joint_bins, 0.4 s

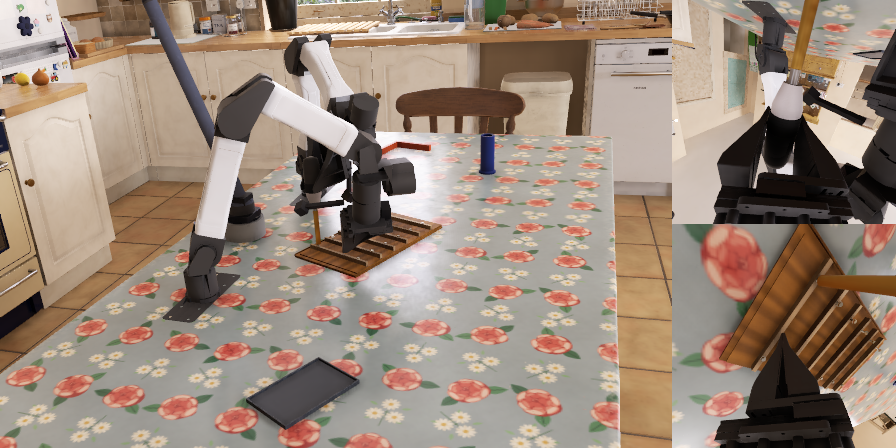R joints 29 20 105 55 68 2, 292 -94 791, -17 33 -93, -43 82 37, 0. L joints 46 0 128 -11 23 -25, 216 -72 919, -41 -89 -18, 91 -42 1, 36. Camera 767 -1321 1389, -34 86 -38, 94 34 -7

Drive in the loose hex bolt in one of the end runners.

128 128 128 128 128 128 0 128 132 123 134 127 128 89
